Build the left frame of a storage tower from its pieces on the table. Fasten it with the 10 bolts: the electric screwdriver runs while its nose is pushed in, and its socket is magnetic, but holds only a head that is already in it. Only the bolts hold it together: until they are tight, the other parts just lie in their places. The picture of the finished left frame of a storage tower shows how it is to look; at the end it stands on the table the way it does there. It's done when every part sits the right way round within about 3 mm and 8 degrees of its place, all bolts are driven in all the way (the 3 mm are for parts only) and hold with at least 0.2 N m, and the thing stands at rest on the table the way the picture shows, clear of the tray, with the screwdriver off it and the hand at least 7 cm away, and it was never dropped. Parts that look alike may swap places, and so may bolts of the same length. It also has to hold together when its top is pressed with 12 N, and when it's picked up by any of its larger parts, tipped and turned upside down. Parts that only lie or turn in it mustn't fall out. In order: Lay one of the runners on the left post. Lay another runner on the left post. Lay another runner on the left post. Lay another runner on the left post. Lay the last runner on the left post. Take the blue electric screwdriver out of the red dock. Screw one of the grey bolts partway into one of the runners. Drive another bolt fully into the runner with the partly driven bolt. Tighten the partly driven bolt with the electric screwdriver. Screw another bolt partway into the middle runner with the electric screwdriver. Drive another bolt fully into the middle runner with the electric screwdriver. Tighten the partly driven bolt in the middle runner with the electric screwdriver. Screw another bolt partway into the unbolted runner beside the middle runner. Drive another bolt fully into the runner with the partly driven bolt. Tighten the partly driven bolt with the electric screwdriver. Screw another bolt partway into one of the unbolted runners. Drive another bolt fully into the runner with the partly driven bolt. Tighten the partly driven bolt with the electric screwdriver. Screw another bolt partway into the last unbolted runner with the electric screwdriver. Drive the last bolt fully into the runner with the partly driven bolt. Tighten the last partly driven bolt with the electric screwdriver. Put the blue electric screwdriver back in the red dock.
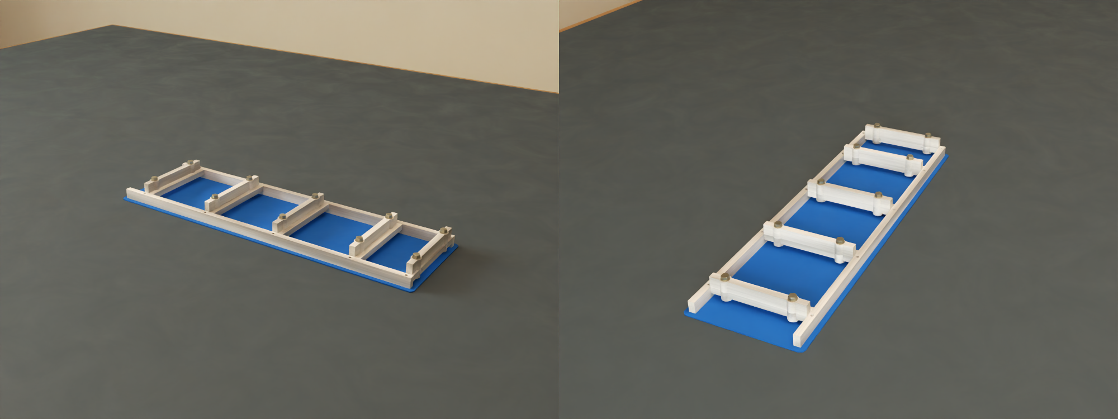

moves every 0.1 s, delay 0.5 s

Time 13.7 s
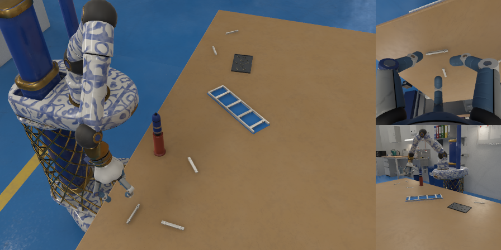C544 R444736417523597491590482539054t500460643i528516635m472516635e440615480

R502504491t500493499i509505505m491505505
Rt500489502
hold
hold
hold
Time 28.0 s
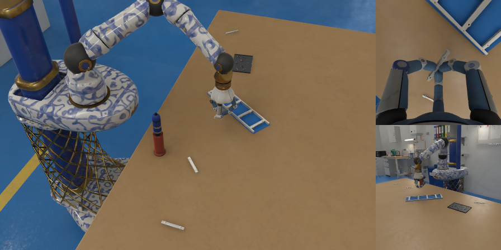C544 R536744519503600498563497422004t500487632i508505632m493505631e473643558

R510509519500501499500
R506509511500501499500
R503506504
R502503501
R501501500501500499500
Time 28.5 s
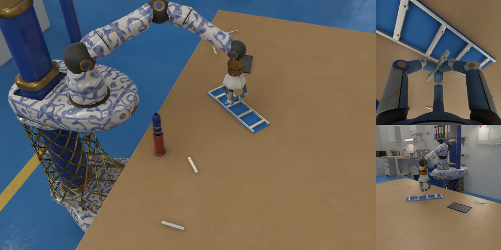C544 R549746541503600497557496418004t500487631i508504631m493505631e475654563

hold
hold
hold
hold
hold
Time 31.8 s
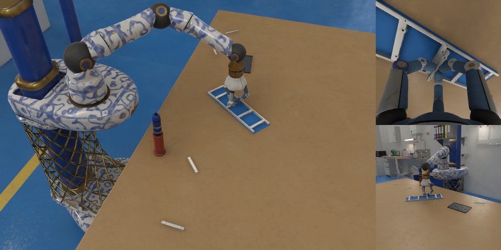C544 R551754546505600498555495417004t500487631i508504631m493505631e475660565

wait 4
R500501500
R500502500
R500503500
R500504500
R500504500
R500503500
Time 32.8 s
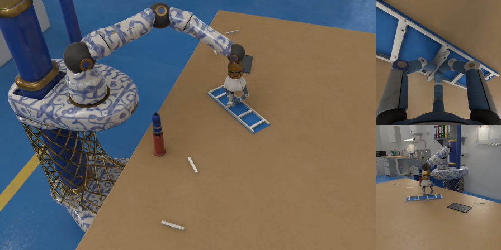C544 R551754546506600498555495417004t500487631i507504631m493505631e475660566

Ri499495498
hold
hold
hold
hold
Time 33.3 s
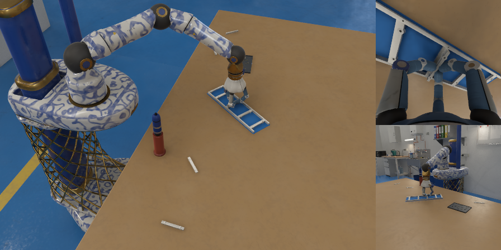C544 R551756546506600498555495417004t500487631i507504631m493505631e475661566

hold
R500500500
R500501500
hold
R500501500
R500501500
hold
R500501500
R500501500
R500501500
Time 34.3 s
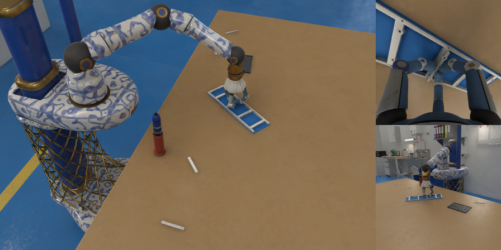C544 R551757546506600498555495417004t500487631i508504631m493505631e476662566

R500500500
hold
hold
hold
hold
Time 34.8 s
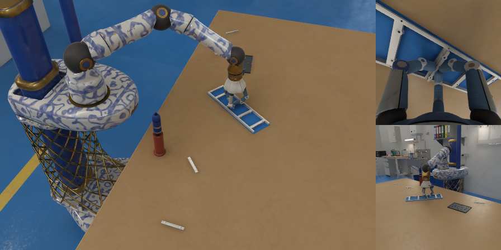C544 R551757546506600498555495417004t500487631i508504631m493505631e476662566

hold
Ri499496498
Rt500503498i500498499m500498499
Rt500499500i501500500m499500500
hold
Rt500498500i502501500m498501500
Rt500498500i502501500m498501500
Rt500497500i504502500m496502500
Rt500494501i507504501m493504501
Rt500493501
Rt500494502
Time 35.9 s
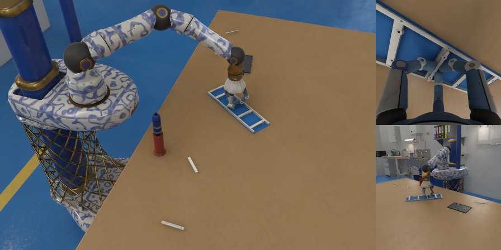C544 R551757546506600498555495417006t500486631i508505631m492505631e476662566

Rt500499501m498501501
R500499499t500503500
R500498499
R500497500
R500495500
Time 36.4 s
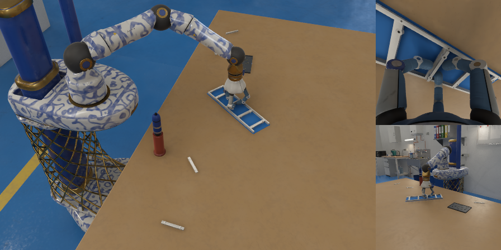C544 R551757546506600498555495417021t500479632i515509632m485509632e476662566

R500493500
R500490500
R499490500
R499490500
R500493500
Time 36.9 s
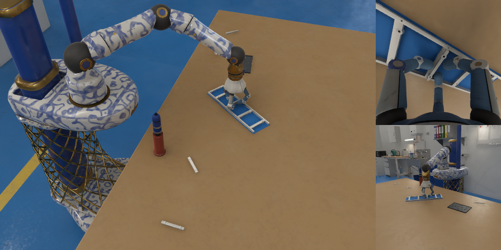C544 R552757546506600498555495417021t500481632i516509632m484510633e476662565

hold
hold
hold
hold
hold
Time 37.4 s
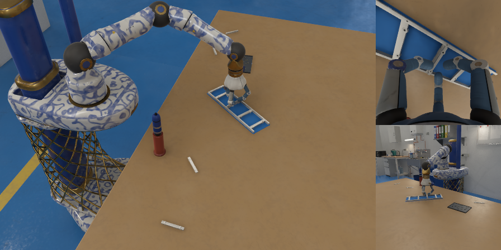C544 R551752546506600498555495417021t500481632i516509632m484510633e475659566

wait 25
Re503490491
Re505481481
R500499499e506479477
Re506482477
Re506484476
Re506487475
Re506489475
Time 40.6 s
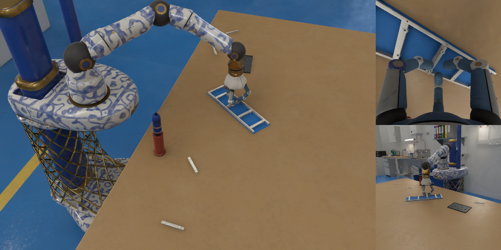C544 R551752546506600498555495417021t500481632i516509632m484510633e475657564

Re505492480
R500499501
hold
hold
hold
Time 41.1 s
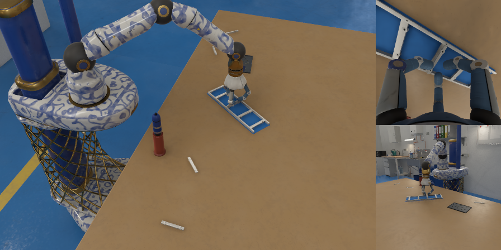C544 R551752546506600497555494417021t500481632i516509632m484510633e478648552

hold
hold
hold
hold
hold
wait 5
